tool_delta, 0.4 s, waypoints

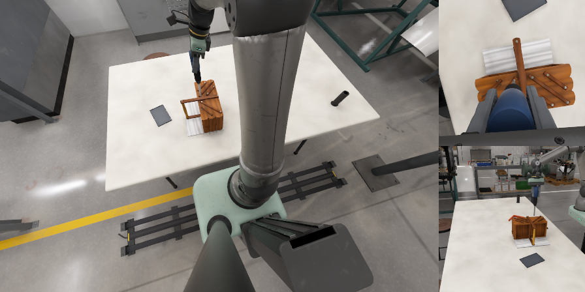R -102 416 542, -26 97 -3, -13 0 99, 34. Base. Camera 795, 0 91 40, 100 0 0

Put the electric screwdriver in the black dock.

R500500499500500500490 B500474500
